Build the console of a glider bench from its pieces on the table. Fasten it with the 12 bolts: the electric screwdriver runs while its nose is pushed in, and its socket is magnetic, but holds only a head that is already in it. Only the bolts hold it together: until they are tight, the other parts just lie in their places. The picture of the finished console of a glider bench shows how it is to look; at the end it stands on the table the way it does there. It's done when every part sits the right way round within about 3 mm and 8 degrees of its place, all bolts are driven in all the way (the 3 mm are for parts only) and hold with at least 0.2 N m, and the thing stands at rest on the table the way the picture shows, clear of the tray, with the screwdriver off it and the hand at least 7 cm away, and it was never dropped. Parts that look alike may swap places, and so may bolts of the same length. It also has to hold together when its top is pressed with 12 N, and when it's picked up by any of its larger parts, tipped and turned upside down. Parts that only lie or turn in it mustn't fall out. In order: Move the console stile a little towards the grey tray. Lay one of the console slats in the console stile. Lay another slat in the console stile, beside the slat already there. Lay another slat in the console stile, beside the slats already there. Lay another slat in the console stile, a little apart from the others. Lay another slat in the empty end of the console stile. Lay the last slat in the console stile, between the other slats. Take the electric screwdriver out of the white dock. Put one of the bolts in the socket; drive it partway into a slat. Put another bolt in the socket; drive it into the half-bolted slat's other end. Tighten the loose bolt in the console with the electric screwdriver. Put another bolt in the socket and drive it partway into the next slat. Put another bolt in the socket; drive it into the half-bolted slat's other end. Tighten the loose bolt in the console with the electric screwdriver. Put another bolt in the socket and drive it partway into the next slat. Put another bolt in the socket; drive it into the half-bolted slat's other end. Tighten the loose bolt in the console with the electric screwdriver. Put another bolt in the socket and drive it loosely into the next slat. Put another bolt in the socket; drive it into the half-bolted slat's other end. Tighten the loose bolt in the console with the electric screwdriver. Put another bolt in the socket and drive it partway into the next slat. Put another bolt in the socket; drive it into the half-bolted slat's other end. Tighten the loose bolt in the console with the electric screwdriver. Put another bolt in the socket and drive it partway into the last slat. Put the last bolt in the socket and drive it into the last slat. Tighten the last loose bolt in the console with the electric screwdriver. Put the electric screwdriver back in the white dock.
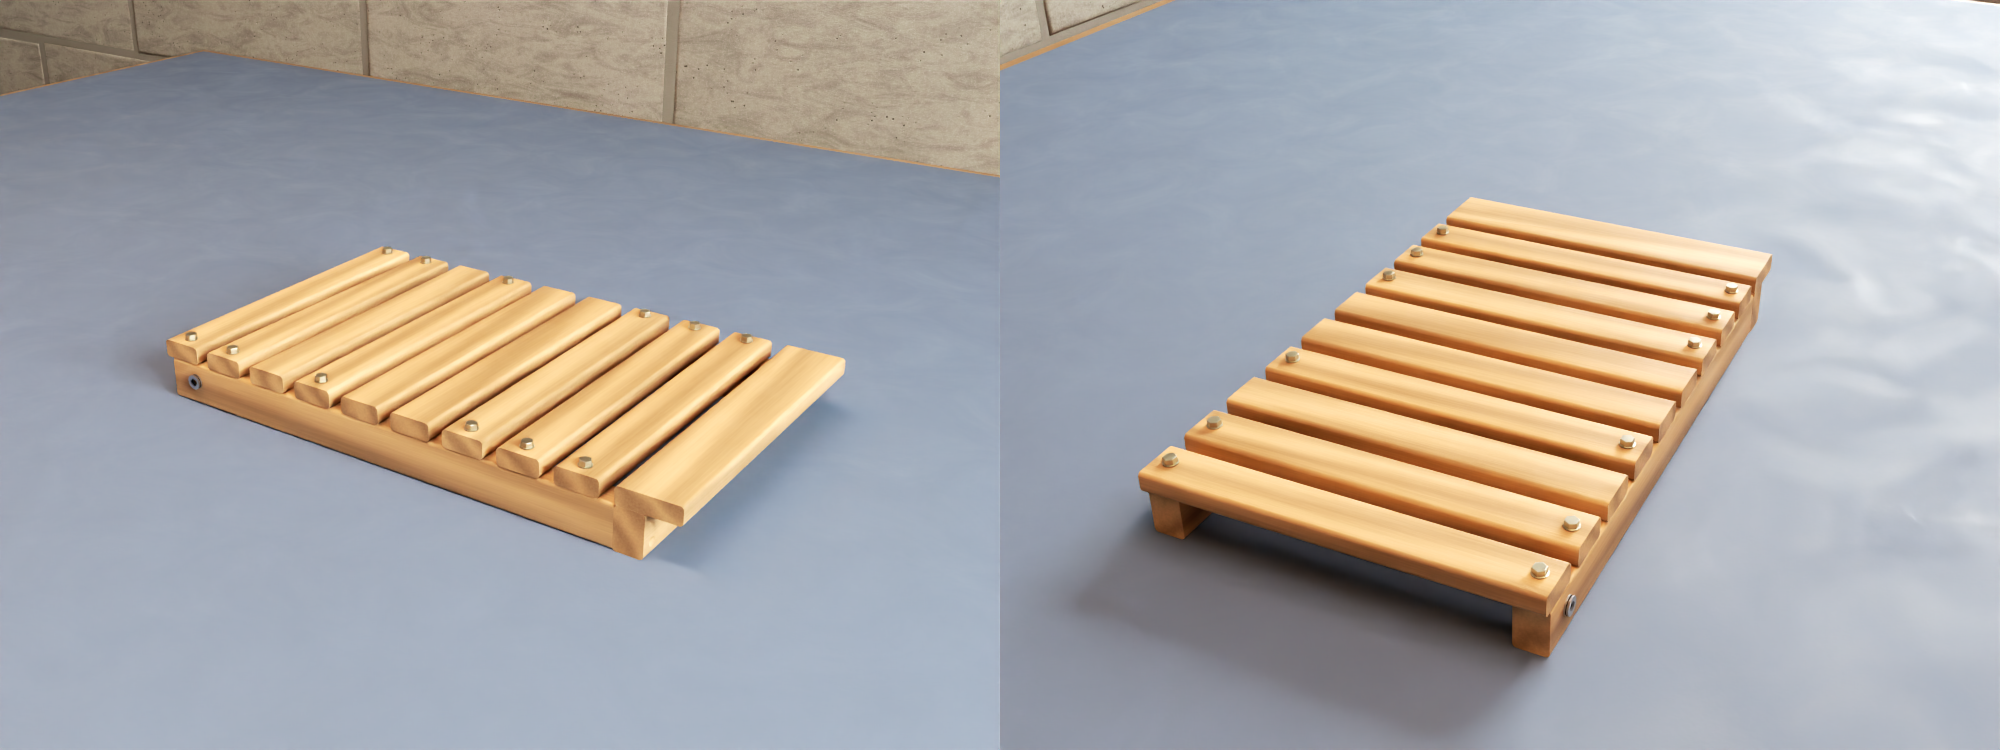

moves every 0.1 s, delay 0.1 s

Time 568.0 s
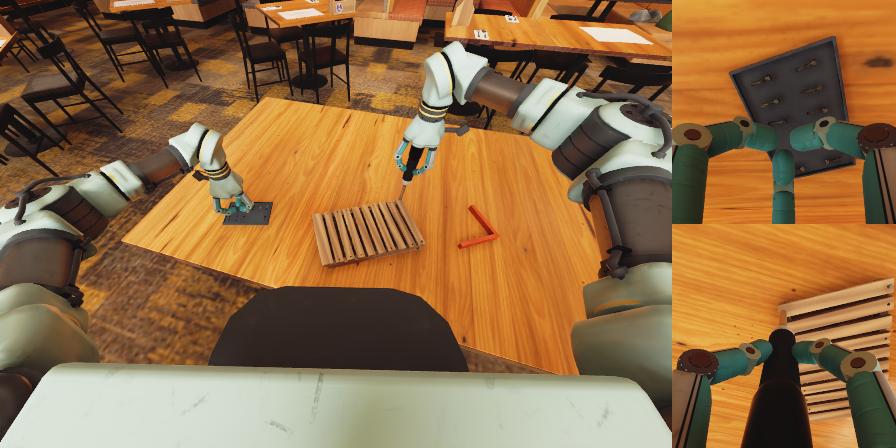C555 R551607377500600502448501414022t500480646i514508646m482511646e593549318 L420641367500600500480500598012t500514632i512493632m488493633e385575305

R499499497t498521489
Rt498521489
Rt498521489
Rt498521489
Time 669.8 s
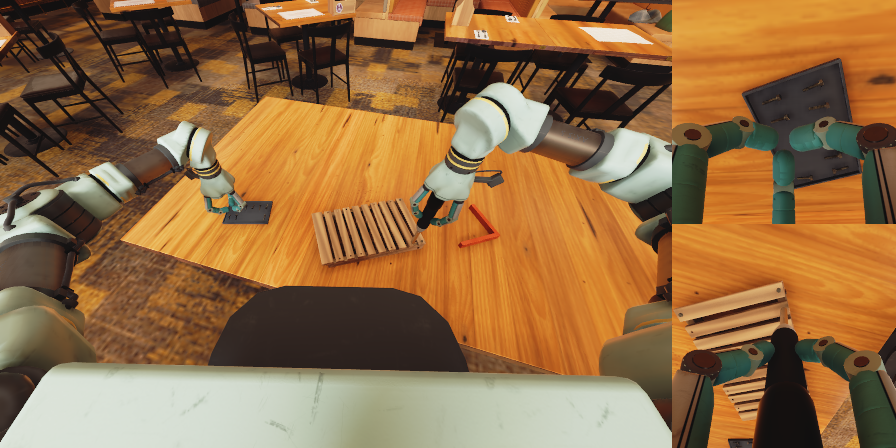C554 R554608336495600500448498414022t500483646i517510646m482510647e617557301 L415640366500600500483500599012t500514632i512493633m488493632e383575304

hold
R500503499
hold
hold
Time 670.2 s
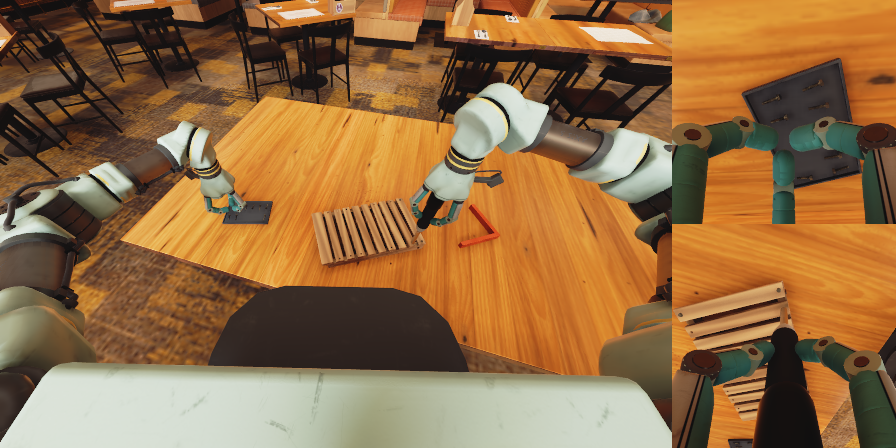C554 R553608336495600500448498414022t500483646i517510646m482510647e617557301 L415640366500600500483500599012t500514632i512493633m488493632e383575304

Rm528485481
hold
hold
hold
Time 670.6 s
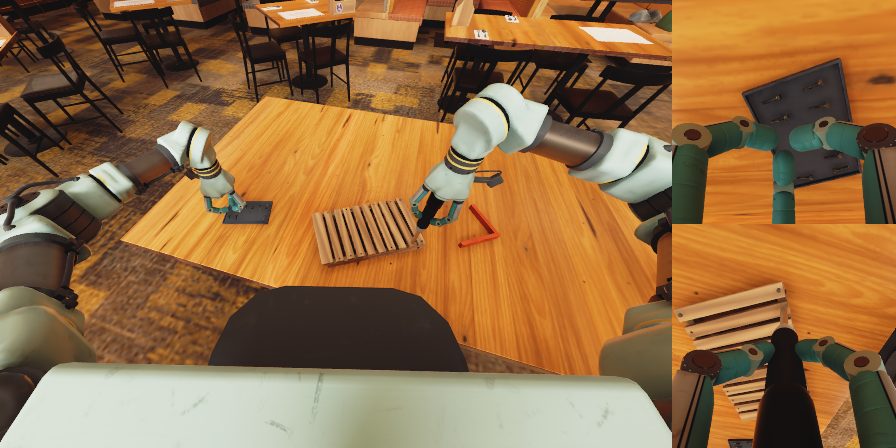C554 R553608336495600500448498414022t500483646i517510646m482510646e617557301 L415640366500600500483500599012t500514632i512493633m488493632e383575304

hold
hold
hold
hold
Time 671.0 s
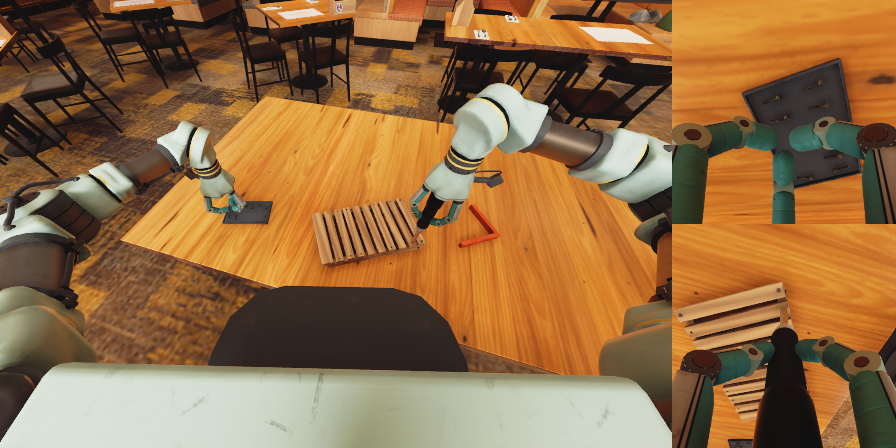C554 R553608336495600500448498414022t500483646i517510646m482510646e617557301 L415640366500600500483500599012t500514632i512493633m488493632e383575304

hold
R501501498
R502499498500500501500
R507498496502500506500m529486481
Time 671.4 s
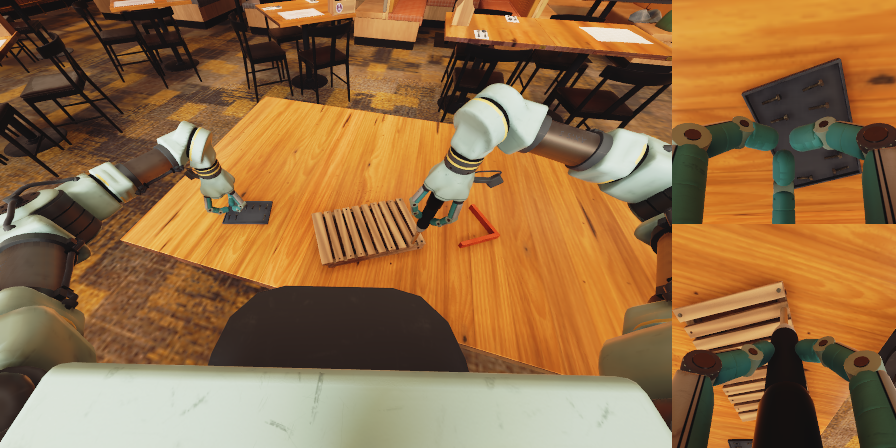C554 R554608336495600500448498414022t500483646i517510646m481509647e617557301 L415640366500600500483500599012t500514632i512493633m488493632e383575304

R515499494503500512500
R523502492505500518500
R528504490506500521500
R529506490507500523500
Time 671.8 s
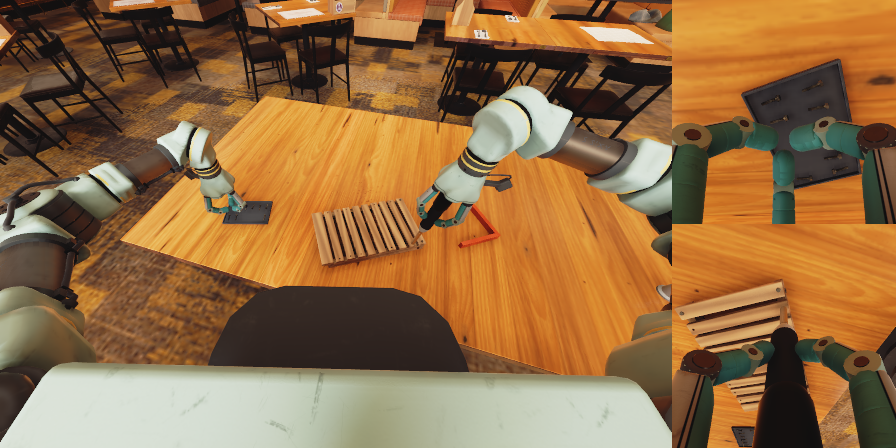C554 R559608334479598505449493414022t500482646i517510646m482510647e627561289 L415640366500600500483500599012t500514632i512493633m488493632e383575304

R529507490507500524500
R526506492506500521500
R521503493505500516500
R514495496
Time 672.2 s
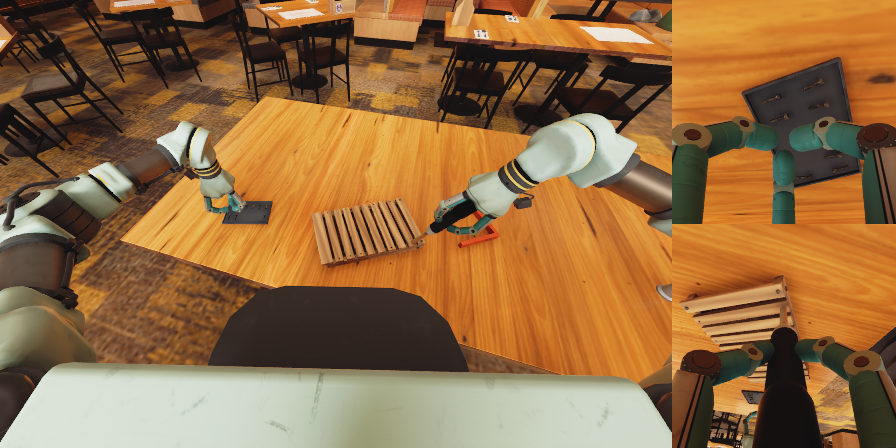C554 R567610332456589511452487413022t500482646i517510646m482510647e636564270 L415639366500600500483500599012t500514632i512493633m488493632e383575304

R507485498500500501500
R496476501497500492500
R485471503495500485500
R475471505494500480500
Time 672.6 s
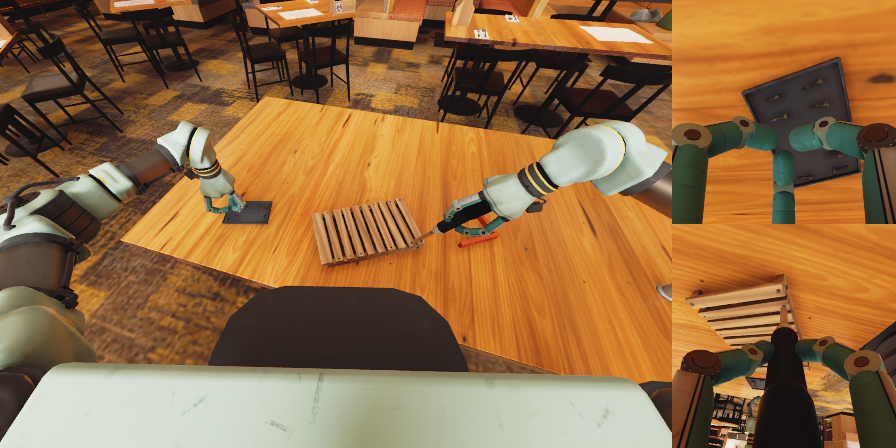C554 R567605332460591510451488414022t500482646i517510646m482510647e635562273 L415639366500600500483500599012t500514632i512493633m488493632e383575304

R469474507494500477500
R465479509494500476500
R463484510494500476500
R469489508495500481500
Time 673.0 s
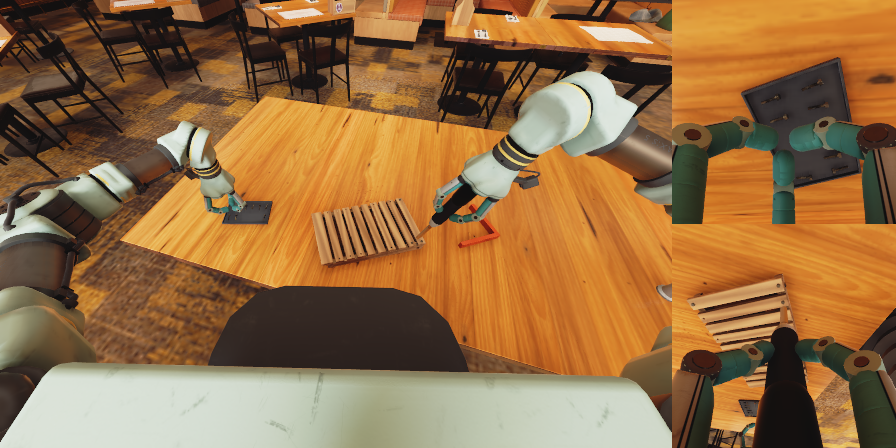C554 R559599334482598504449494414022t500482646i517510646m482510647e623555294 L415640366500600500483500599012t500514632i512493633m488493632e383575304

R481493504497500488500
Ri473487483
hold
Rt500518490
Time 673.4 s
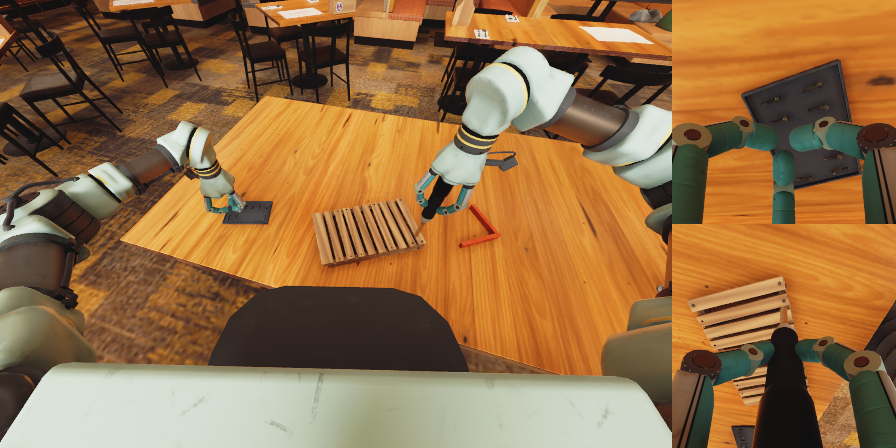C555 R553597336496600500449498414022t500482646i517510646m482510647e616551302 L415640366500600500483500599012t500514632i512493633m488493632e383575303

hold
hold
hold
hold
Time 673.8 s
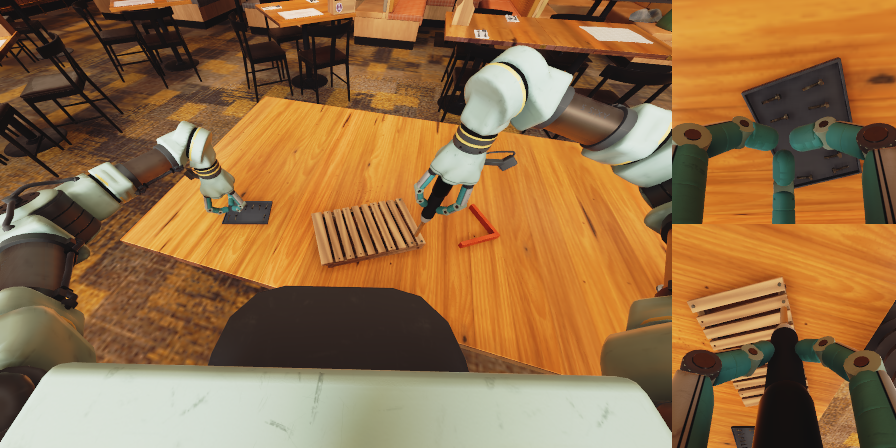C555 R553597336496600500449498414022t500482646i517510646m482510647e616551302 L415640366500600500483500599012t500514632i512493633m488493632e383575303

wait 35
Rm529487481
hold
hold
hold
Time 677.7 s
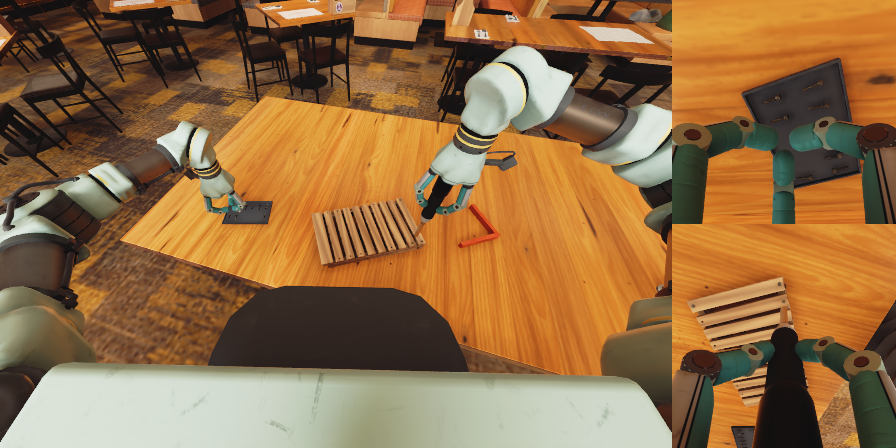C555 R553597336496600500449498414022t500482646i517510646m482510647e616551302 L415640366500600500483500599012t500514632i512493633m488493632e383575303

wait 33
Rm528486481
hold
hold
hold
hold
hold
hold
hold
hold
hold
hold
hold
hold
hold
hold
hold
hold
L500505499
L500515499501499501500
L501524499
Ri474486483 L501525499
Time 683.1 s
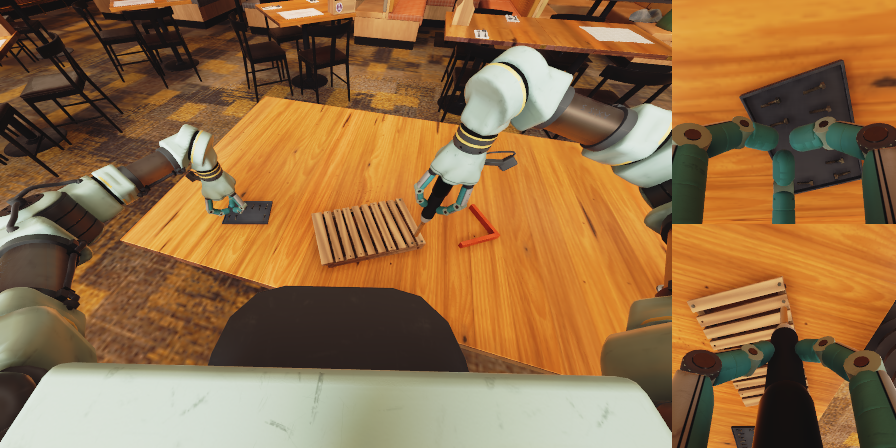C554 R553597336496600500449498414022t500482646i517510646m482510647e616551302 L415644366500600500482500598012t500514632i512493633m488493632e384577303

L502520498
L501513498
L500508498
L500506499
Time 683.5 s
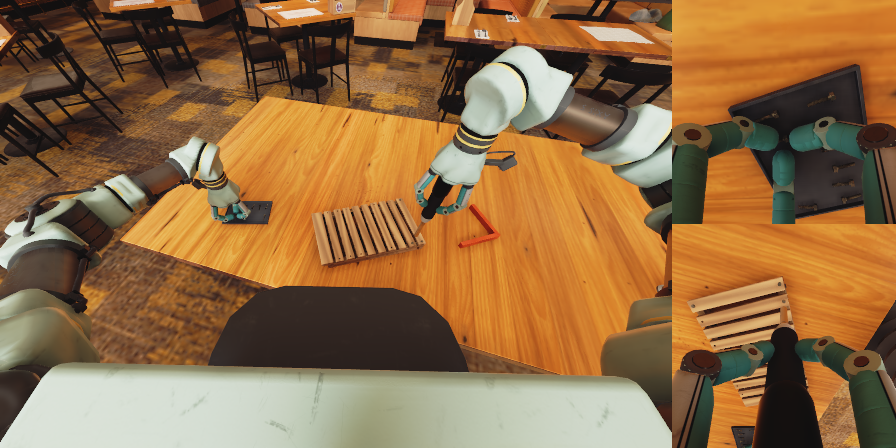C555 R553597336496600500449498414022t500482646i517509646m482510646e616551302 L415650366500600500482500598012t500514632i512493633m488493632e385580303

L500505499
hold
hold
Ri473487483 L500503499t500497501i497501501m502502501
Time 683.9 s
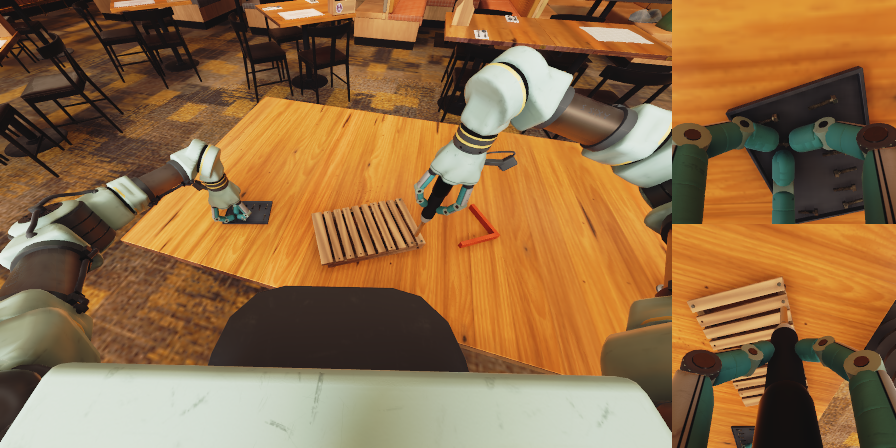C554 R553597336495600500449498414022t500482646i517509646m482510646e616552302 L415650367500600501482499598011t500513632i512493632m488493632e385581303

Rm528487482 Lt500496501i497502501m503502501
Lt500496501i497502501m503502501
Lt500496501i497502501m503502501
Lt500496501i497502501m503502501
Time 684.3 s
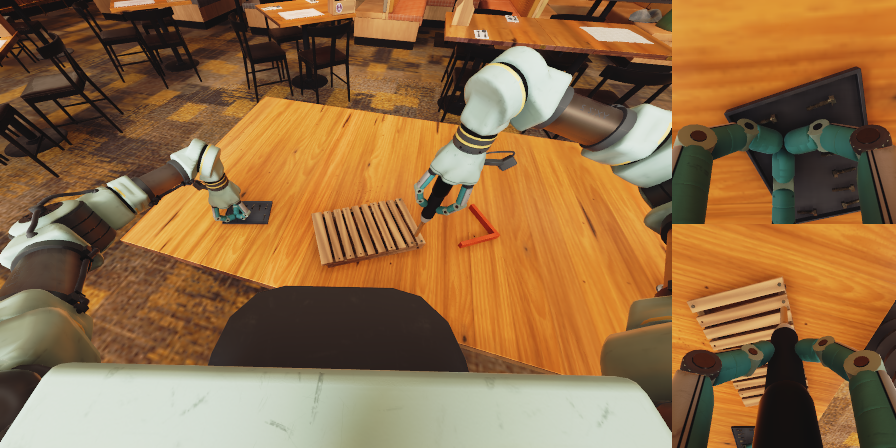C554 R553597336495600500449498414022t500482646i517509646m482510647e616552302 L415650367500600501482499598002t500508632i508495632m492495632e385581303

Lt500500499i499501499m501501499
Lt500499498i497502497m503502497
Lt500497497i494503495m506504495
Rm528486482 L500501498m505503496
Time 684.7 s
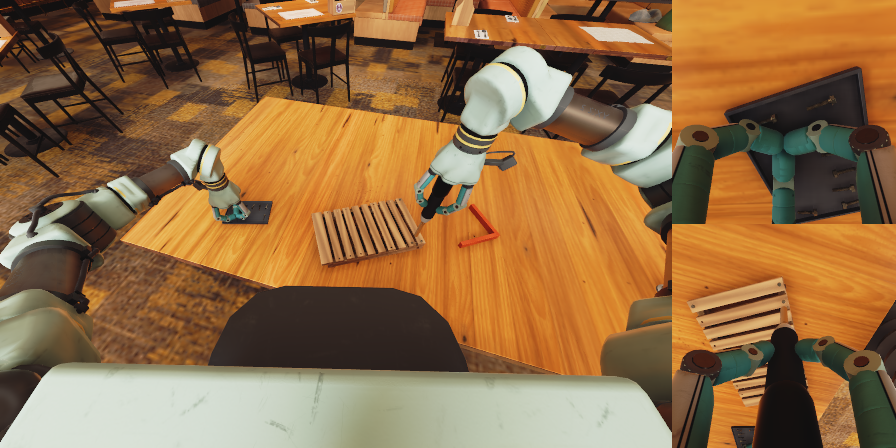C554 R553597336495600500449498414022t500482646i517509646m482510647e616552302 L415651367500600501482499598001t500508631i507496631m493495631e385581303

L500493498
L499485498m504503497
L499477499
L499474499
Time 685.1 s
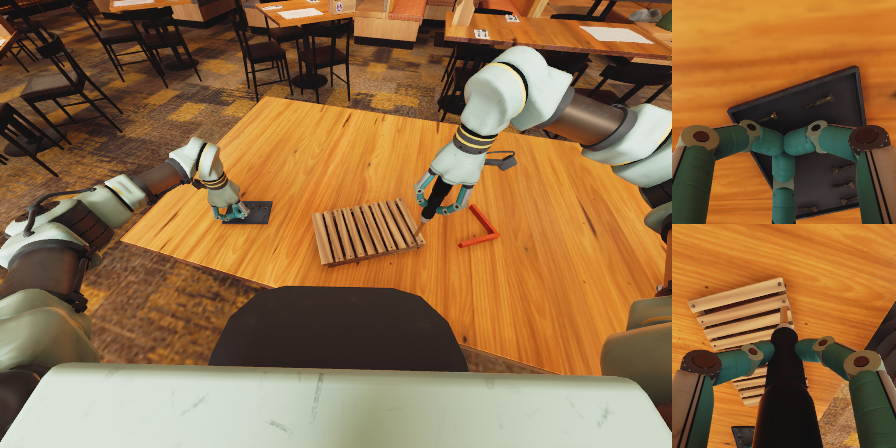C555 R553597336496600500449498414022t500482646i517509646m482510647e616551302 L415646366500600501482499598000t500508631i507496631m493496631e384579303

L500481498
hold
hold
hold
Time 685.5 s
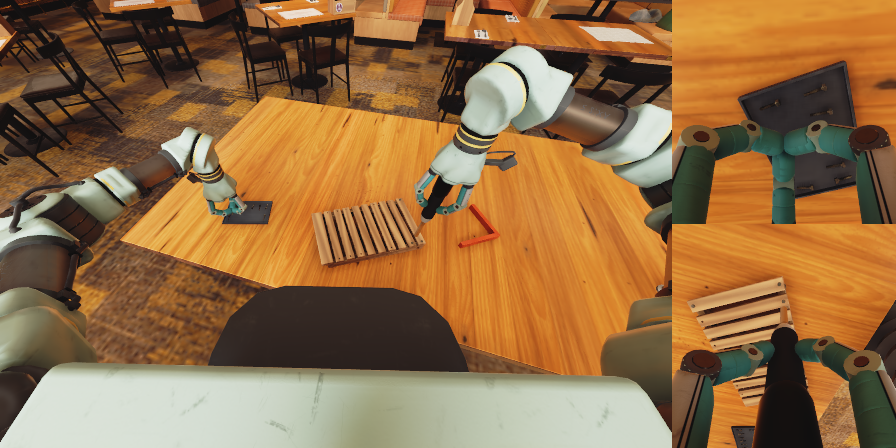C555 R553597336496600500449498414022t500482646i517509646m482510647e616551302 L415643366500600500482500598000t500508631i507496631m493496631e383577303

hold
L500498499
hold
hold
Li496503497
hold
hold
Lt500496497
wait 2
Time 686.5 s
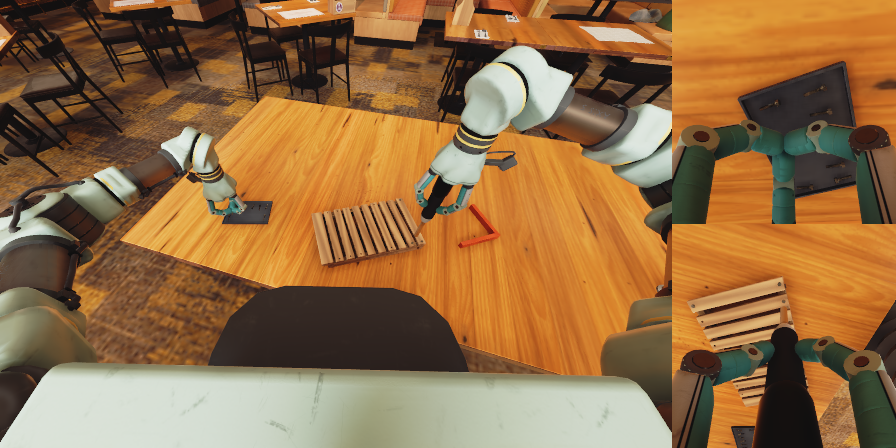C555 R553597336496600500449498414022t500482646i517509646m482510647e616551302 L415643366500600500482499598000t500508631i507496631m493496631e383576303

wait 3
L503499497500501500500
L511500490500506500500
L521501482500511500500
L532502473500517500500
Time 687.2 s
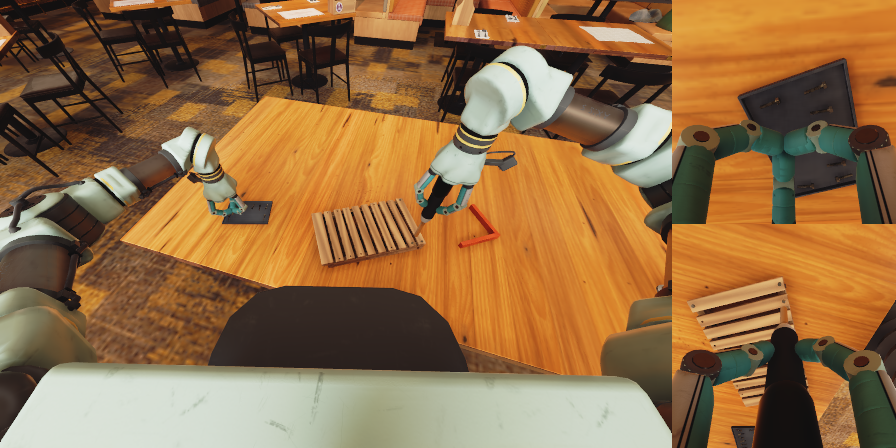C555 R553597336496600500449498414022t500482646i517509646m482510647e616551302 L418643364500600500487499599000t500508631i507496631m493496631e383577303

L540502467500521499500
L545502462499523499500
L546501462499524499500
L545501463499524500500
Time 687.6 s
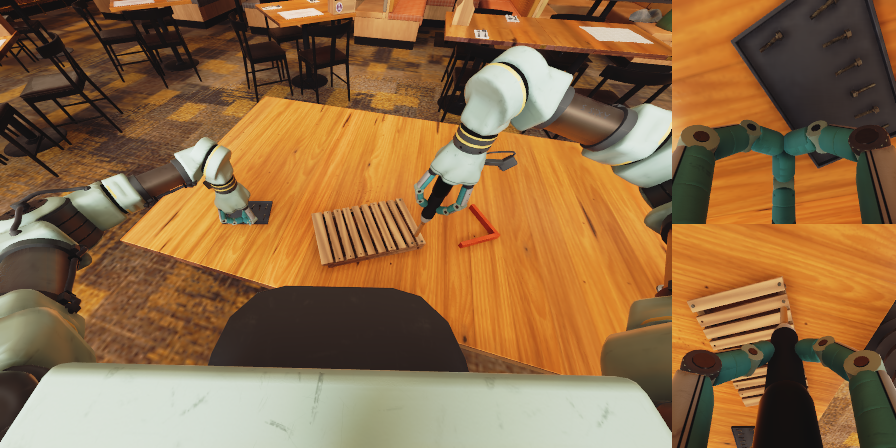C554 R553597336496600500449498414022t500482646i517509646m482510647e616551302 L430644354500600500509500600000t500508631i507496631m493496631e383578302

L541502466500522500500
L533507473500517500500m504503497
L523513481500512499500
L512516490
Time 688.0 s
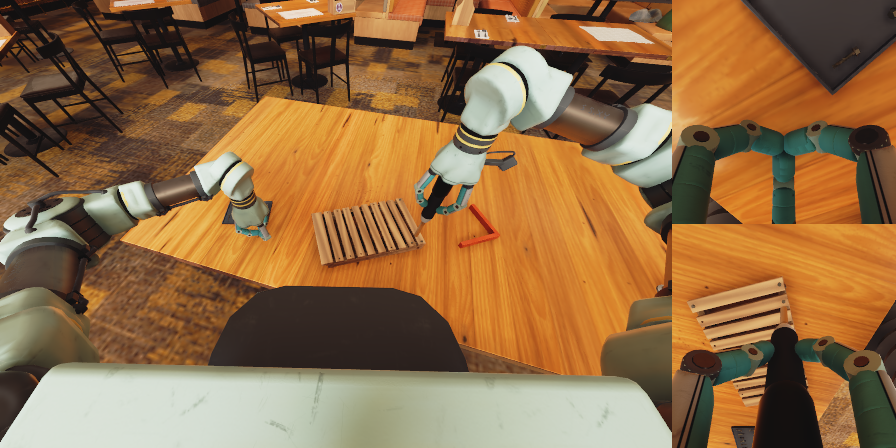C554 R553597336495600500449498414022t500482646i517509646m482510647e616551302 L443646344500600500532500595000t500508631i507496631m493496631e386580304

L506515495t500498498i497502498m503502498
Ri473488483 L501509498500501500500t500499500i499500500m501500500
Lt500501500i501499500m499499500
Lt500502500i502499500m498499500
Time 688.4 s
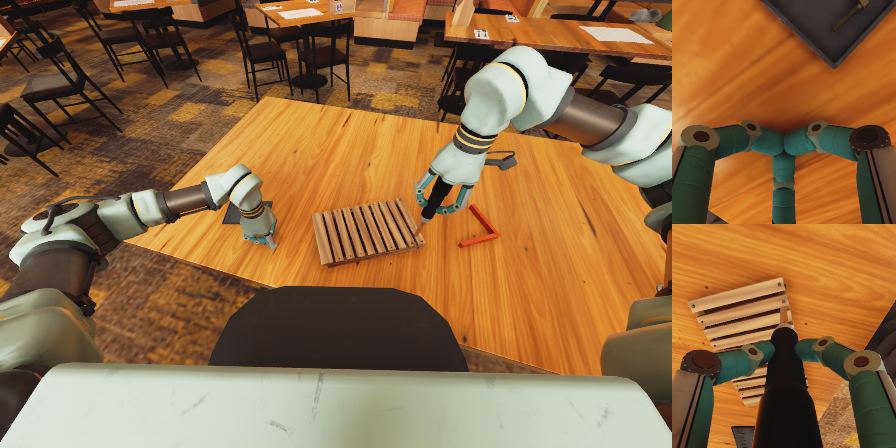C555 R553597336496600500449498414022t500483646i517510646m482510647e616552302 L445651343500600500536500593002t500509632i508495631m492495631e387583304

Lt500504500i503498500m497498500
Lt500504500i503499500m497498500
Lt500504501i503498501m497499501
Li503499501
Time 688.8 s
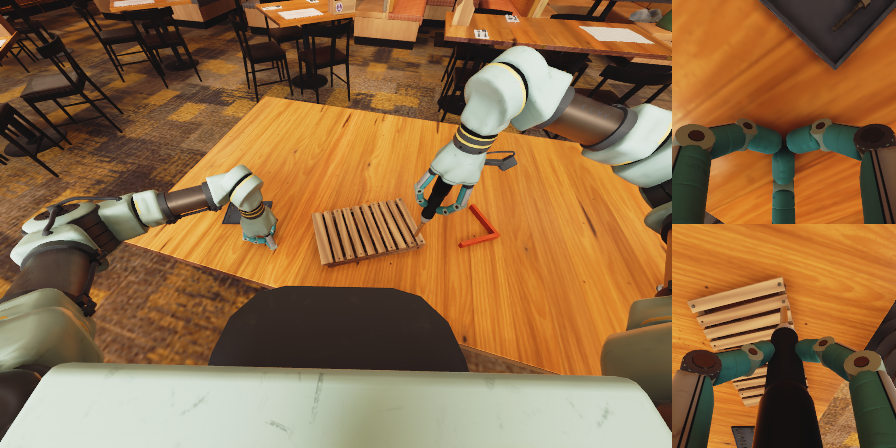C554 R553597336496600500449498414022t500483646i517510646m482510647e616552302 L445651343500600500536500593009t500513632i511494631m489493631e387583304

Li502499501m498499501
hold
Ri473487483 L500496499500501500500t500501500
L500489498500503500500
L500484497500511500500
